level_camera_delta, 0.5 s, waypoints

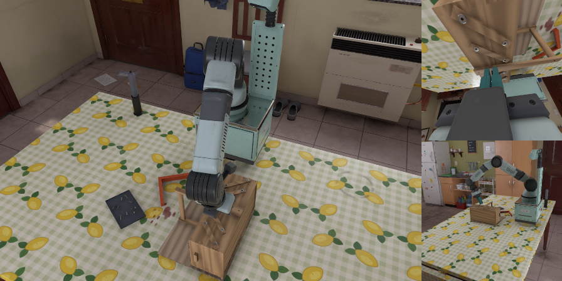R 20 776 620, 20 88 43, -91 0 42, 6. Camera 1735, -1 64 76, 100 2 0

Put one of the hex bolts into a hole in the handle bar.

R503503502500500500494
